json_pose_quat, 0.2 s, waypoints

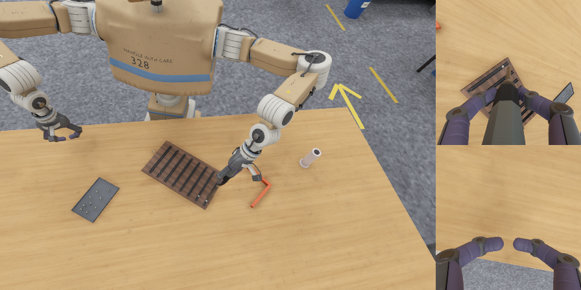R 369 -298 851, -1 0 -100, 44 -90 0, 11, tips 0 -14 130, 0 14 131. L 469 305 930, 27 -33 -90, 56 -71 43, 23, tips 0 19 145, 0 -21 146. Base. Camera 748 227 1637, -50 5 -86, -11 99 12
{"right": {"position": [0.369, -0.298, 0.851], "rotation": [0.001, -0.974, -0.227, 0.004], "gripper": 0.011, "thumb": [0.000, -0.014, 0.130], "index": [0.000, 0.014, 0.131]}, "left": {"position": [0.469, 0.305, 0.930], "rotation": [0.208, 0.920, 0.322, 0.075], "gripper": 0.023, "thumb": [0.000, 0.019, 0.145], "index": [0.000, -0.021, 0.146]}, "base": [0.000, 0.000, 0.000]}

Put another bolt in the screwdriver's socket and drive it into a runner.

{"right": {"position": [0.369, -0.298, 0.850], "rotation": [0.003, -0.975, -0.223, 0.003], "gripper": 0.012, "index": [0.000, 0.013, 0.131]}, "left": {"position": [0.469, 0.304, 0.934], "rotation": [0.202, 0.922, 0.323, 0.074], "gripper": 0.007, "thumb": [0.000, -0.004, 0.136], "index": [0.000, 0.014, 0.128]}, "base": [0.000, -0.001, 0.000]}
